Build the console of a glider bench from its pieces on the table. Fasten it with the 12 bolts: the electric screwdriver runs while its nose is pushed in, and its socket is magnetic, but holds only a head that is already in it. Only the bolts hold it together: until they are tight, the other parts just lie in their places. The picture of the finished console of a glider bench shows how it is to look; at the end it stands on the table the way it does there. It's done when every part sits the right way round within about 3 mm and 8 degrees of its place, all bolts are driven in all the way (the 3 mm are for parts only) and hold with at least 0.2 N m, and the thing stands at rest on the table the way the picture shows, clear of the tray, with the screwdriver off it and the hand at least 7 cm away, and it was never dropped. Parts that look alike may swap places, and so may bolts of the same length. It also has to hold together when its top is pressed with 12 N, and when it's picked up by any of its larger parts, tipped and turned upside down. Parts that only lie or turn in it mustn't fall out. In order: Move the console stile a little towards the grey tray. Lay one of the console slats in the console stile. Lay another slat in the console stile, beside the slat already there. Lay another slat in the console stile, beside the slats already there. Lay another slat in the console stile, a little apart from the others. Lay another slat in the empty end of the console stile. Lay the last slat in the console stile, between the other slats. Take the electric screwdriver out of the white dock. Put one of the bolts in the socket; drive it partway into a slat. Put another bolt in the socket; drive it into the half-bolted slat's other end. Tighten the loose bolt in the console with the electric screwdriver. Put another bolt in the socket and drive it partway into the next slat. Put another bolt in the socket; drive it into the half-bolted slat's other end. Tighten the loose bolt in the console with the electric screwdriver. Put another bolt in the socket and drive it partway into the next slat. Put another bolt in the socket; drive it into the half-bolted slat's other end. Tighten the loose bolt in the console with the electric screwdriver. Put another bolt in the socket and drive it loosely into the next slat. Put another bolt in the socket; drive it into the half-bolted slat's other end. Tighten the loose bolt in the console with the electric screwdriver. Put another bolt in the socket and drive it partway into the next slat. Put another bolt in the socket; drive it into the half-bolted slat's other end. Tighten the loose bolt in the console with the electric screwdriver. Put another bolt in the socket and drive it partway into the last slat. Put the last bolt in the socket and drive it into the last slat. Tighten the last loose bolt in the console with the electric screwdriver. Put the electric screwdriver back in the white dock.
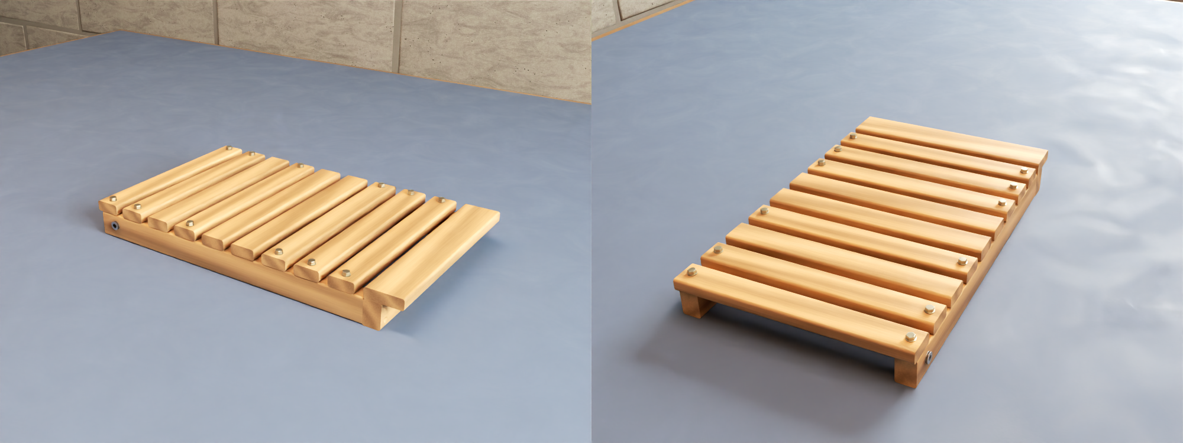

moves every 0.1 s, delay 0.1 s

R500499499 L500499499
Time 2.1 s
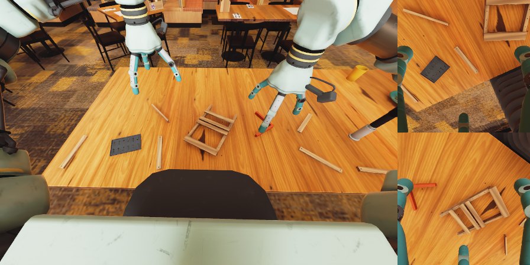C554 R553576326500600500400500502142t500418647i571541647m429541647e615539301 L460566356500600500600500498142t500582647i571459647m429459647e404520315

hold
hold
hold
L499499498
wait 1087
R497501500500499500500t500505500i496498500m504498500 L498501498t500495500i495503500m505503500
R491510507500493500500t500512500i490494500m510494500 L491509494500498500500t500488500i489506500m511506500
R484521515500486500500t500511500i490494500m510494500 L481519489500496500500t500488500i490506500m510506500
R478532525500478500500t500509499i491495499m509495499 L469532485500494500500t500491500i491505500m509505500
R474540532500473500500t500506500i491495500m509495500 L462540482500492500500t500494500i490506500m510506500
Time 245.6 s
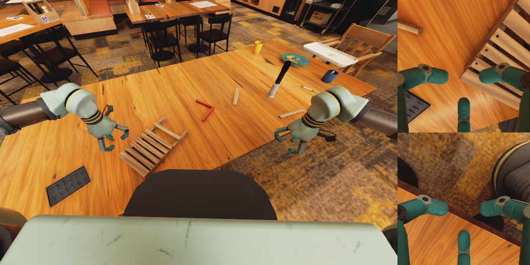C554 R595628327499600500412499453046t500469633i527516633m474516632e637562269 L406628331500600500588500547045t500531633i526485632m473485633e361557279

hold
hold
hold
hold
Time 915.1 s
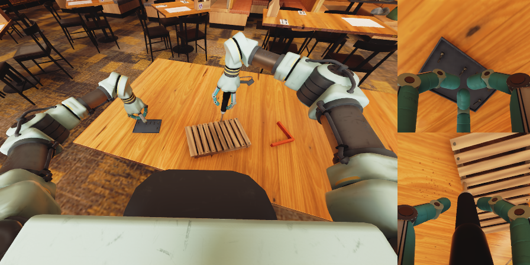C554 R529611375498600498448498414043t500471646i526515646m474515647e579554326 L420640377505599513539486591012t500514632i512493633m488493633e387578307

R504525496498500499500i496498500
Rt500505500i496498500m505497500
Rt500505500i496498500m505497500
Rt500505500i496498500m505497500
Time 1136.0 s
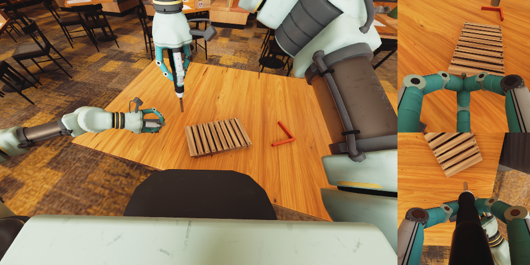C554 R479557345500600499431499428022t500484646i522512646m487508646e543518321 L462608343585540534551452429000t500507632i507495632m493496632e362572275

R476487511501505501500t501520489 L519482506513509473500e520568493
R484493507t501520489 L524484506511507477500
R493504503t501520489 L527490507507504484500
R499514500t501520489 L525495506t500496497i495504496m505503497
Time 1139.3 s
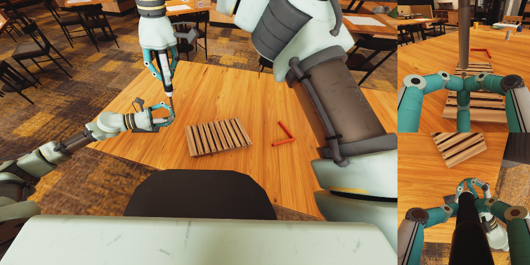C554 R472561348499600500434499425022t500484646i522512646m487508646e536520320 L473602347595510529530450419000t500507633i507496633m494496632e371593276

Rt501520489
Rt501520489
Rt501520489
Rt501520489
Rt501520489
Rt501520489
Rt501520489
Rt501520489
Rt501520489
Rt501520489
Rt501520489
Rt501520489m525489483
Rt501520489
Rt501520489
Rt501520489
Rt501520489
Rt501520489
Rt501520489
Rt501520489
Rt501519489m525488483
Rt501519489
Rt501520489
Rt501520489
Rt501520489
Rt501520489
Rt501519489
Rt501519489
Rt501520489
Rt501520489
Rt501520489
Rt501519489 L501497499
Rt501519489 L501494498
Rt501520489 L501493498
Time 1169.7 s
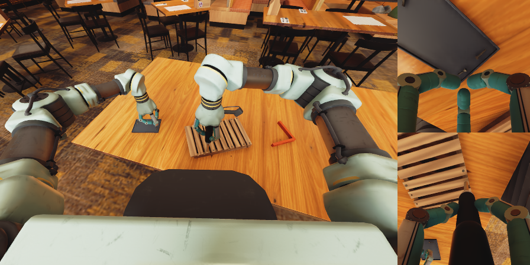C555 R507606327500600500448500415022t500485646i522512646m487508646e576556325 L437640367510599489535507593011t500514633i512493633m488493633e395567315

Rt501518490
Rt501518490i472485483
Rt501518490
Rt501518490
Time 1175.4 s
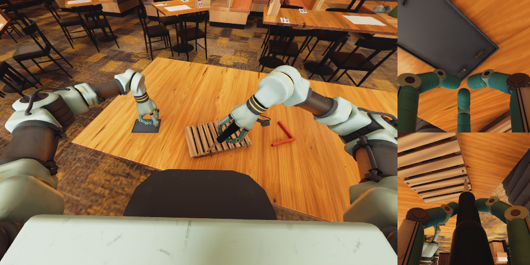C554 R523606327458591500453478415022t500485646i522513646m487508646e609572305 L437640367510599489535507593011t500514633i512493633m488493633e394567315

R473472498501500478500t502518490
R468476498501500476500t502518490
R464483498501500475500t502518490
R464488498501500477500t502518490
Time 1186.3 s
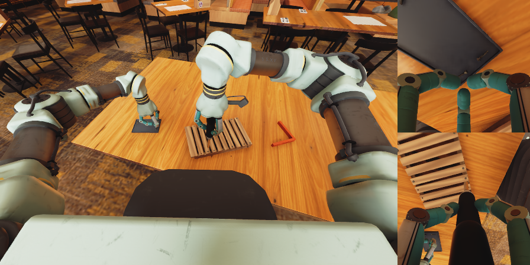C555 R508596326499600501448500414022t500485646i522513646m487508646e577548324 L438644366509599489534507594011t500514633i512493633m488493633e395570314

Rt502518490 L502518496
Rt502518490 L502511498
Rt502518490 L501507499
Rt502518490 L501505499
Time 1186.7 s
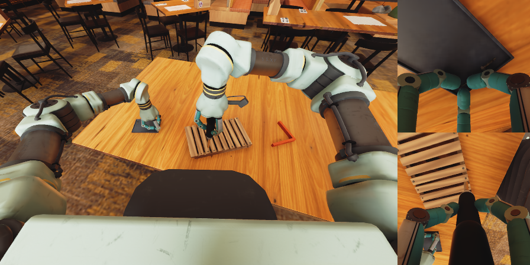C555 R508596326499600501448500414022t500485646i522513646m487508646e577548324 L438650366509599489534507594011t500514633i512493633m488493633e396573314

Rt502518490 L501503499
Rt502518490
Rt502518490
Rt502518490 Lt500499501i500501501m501501501
Rt502518490 Lt500496501i497502501m504502501
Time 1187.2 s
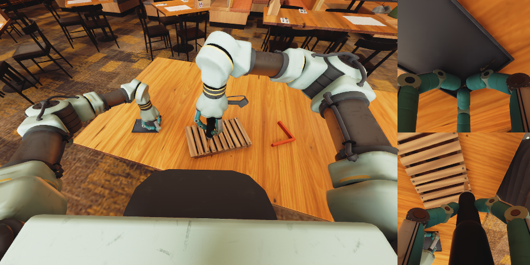C554 R508596327499600501448500414022t500485646i522513646m487508646e577548324 L438650366509599490534507594010t500513632i511493632m489493632e397573314

Rt502518490 Lt500496501
Rt502518490 Lt500496501i497502501m505503500
Rt502518490 Lt500496501i499501501m505503500
Rt502518490 Lt500500499i499501499m503502497
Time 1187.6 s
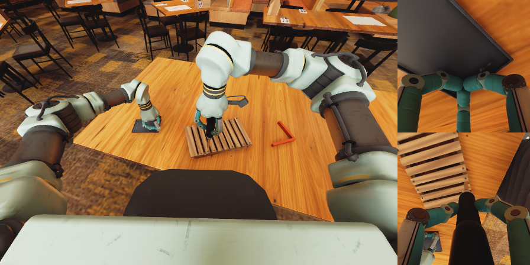C554 R508596327499600501448500414022t500485646i522513646m487508646e577548324 L438650366509599490534506594002t500508633i508495632m492495634e397573314

Rt502518490m522491486 Lt500498497i496503496m505503495
Rt502518490 Lt500496496i493504494m507504493
Rt502518490 Li494503496m506504495
Rt502518490 L500495498t500496498m505503497
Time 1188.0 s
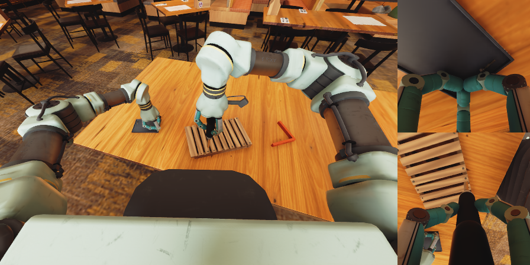C555 R508596327499600501448500414022t500485646i522513646m487508646e577548324 L438651366509599490534507594000t500508631i508495631m494496632e397573314

Rt502518490 L500487499
Rt502518490 L500479499
Rt502518490 L501474500i494504496
Rt502518490 L501478499
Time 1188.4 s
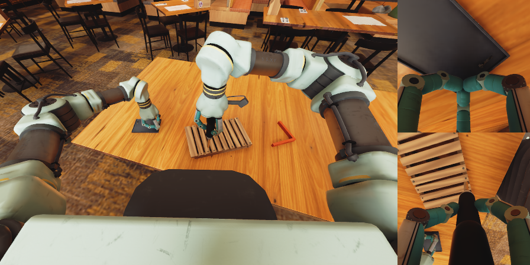C555 R508596326499600500448500414022t500485646i522513646m487508646e577548324 L438646366509599489534507594000t500508631i508495632m494496632e396570314

Rt502518490
Rt502518490 Li494504495
Rt502518490
Rt502518490
Rt502518490
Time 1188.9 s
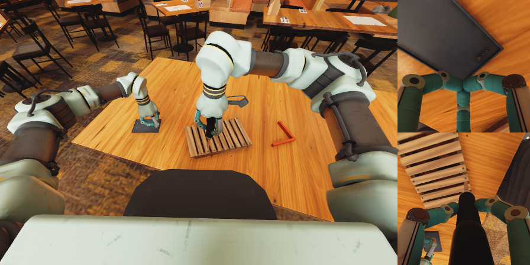C555 R508596326499600501448500414022t500485646i522513646m487508646e577548324 L438643366509599489534507594000t500508631i508495632m494496632e395569314

Rt502518490
Rt502518490
Rt502518490
Rt502518490
Rt502518490
Rt502518490
Rt502518490
Rt502518490
Rt502518490 Lm504503497
Rt502518490
Rt502518490 L502498495501500501500
Rt502518490 L506499483503500502500
Rt502518490 L511501468504501504500
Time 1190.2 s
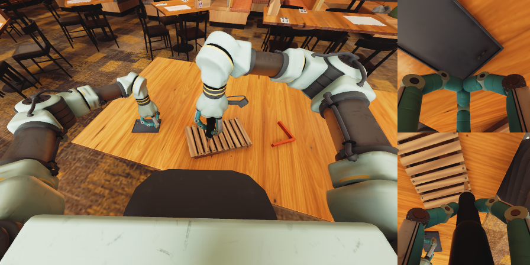C555 R508596326499600500448500414022t500485646i522513646m487508646e577548324 L439643365508599490534506594000t500508631i508495632m493496632e394569314

Rt502518490 L516503451506502505500
Rt502518490 L518504444507502506500i494504494
Rt502518490m522491487 L516507449506502505500
Rt502518490 L512509461505501503500
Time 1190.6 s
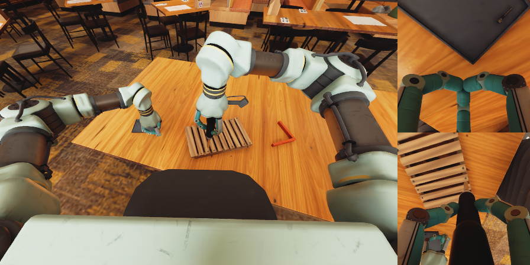C554 R508596326499600501448500414022t500485646i522513646m487508646e577548324 L444645347501600499536501593000t500508631i508495632m493496632e388570309

Rt502518490 L508511475
Rt502518490 L505511485501500501500
Rt502518490 L503510492i494505494
Rt502518490 L502509496t500498498i495503496m503502498
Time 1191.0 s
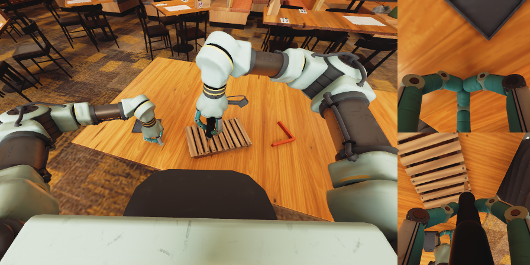C555 R508596327499600500448500414022t500485646i522513646m487508646e577548324 L446649343500600500536500593000t500508631i508495632m493496632e387572308

Rt502518490 L502506498t500499500i499501499m501501500
Rt502518490 Lt500501500i501499500m499500500
Rt502518490 L501500499t500502500i502499500m498499500
Rt502518490 Lt500504500i503498500m497498500
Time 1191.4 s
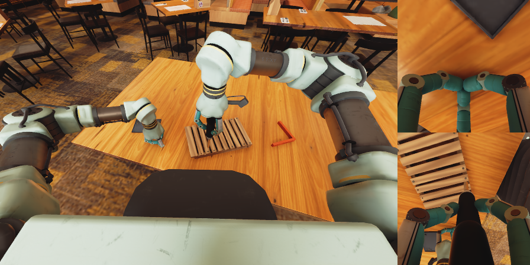C555 R508596326499600501448500414022t500485646i522513646m487508646e577548324 L446650342500600500536500593002t500509631i509495632m493496632e387574308

Rt502518490 Lt500505500i504498500m495497500
Rt502518490 Lt500505501i503498501
Rt502518490 Lm497498500
Rt502518490
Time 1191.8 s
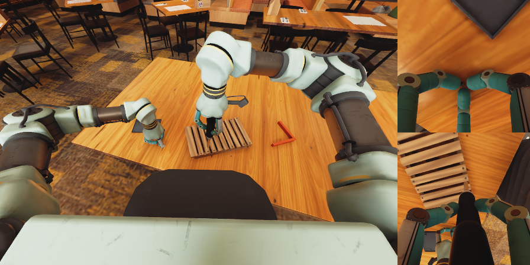C555 R508596326499600501448500414022t500485646i522513646m487508646e577548324 L446651342500600500536500593013t500515632i512493632m488493633e387574308

Rt502518490
Rt502518490 L501496499501501500500
Rt502518490 L500490498501503500500
Rt502518490 L500484497501510500500i501500500
Rt502518490 L500483495500525500500
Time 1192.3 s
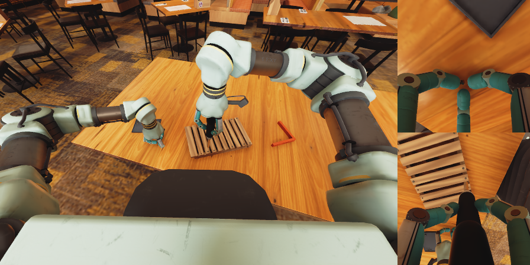C555 R508596326499600500448500414022t500485646i522513646m487508646e577548324 L446648342500600501540499592013t500515632i512493632m487493633e387572307

Rt502518490 L499486494500541501500
Rt502518490 L499489493500551501500
Rt502518490 L499491492500556500500
Rt502518490 L499491491500557500500
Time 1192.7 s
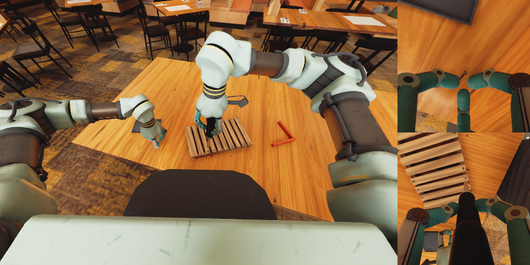C555 R508596326499600501448500414022t500485646i522513646m487508646e577548324 L445645340500600501580500560014t500515632i513493632m487492633e386566308

Rt502518490 L499491490500553500500
Rt502518490 L499492493500537500500
Rt502518490
Rt502518490
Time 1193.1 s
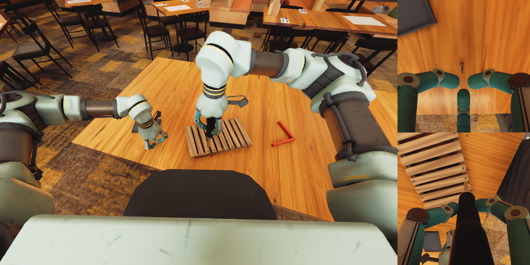C554 R508596327499600501448500414022t500485646i522513646m487508646e577548324 L445643338500600501599499516014t500515632i513493632m487492633e385562308

Rt502518490
Rt502518490
Rt502518490
Rt502518490
Rt502518490
Rt502518490
Rt502518490
Rt502518490
Rt502518490
Rt502518490
Rt502518490
Rt502518490
Rt502518490
Rt502518490
Rt502518490
Rt502518490 L500506499500498500500
Rt502518490 L499516500499493501500
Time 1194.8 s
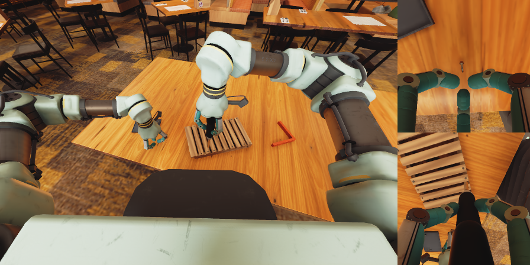C555 R508596327499600501448500414022t500485646i522513646m487508646e577548324 L445643338501600500599499516014t500515632i513493632m487492633e385562308

Rt502518490 L498522500499492501500
Rt502518490 L498521500
Rt502518490 L499515500
Rt502518490 L500511499
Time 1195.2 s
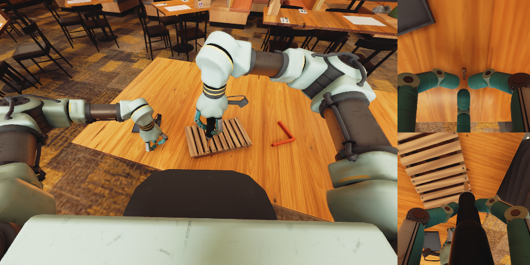C555 R508596326499600501448500414022t500485646i522513646m487508646e577548324 L444649339500600499597500523014t500515632i513493632m487492633e386567308

Rt502518490 L500506499
Rt502518490
Rt502518490 L500502499
Rt502518490 Lt500500501
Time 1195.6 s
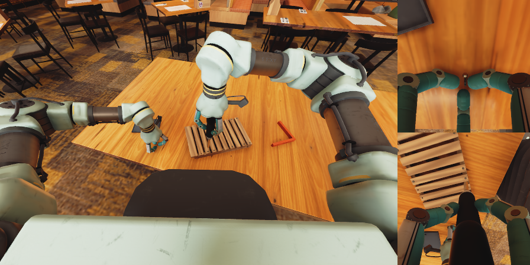C554 R507596327499600501448500414022t500485646i522513646m487508646e577548325 L444651339500600500597500523014t500515632i513493632m487492632e386567308

Rt502518490 Lt500496501i496502501m504502501
Rt502518490
Rt502518490 Lt500496500m504503500
Rt502518490 Lt500496500i496503500m504503500
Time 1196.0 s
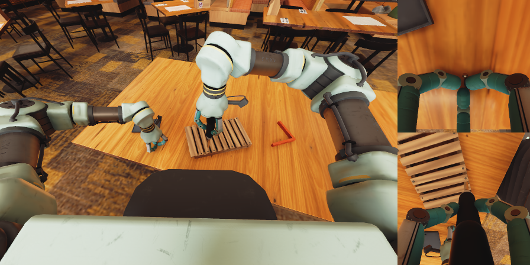C554 R507596327499600501448500414022t500485646i522513646m487508646e577548325 L444651339500600500597500523007t500511632i510494633m490494633e386567308

Rt502518490 Lt500496500i496503500m504503500
Rt502518490 Lt500496500i496502500m504502500
Rt502518490 Lt500496500i496502500m504502500
Rt502518490 Lt500499499i498501498m502501498
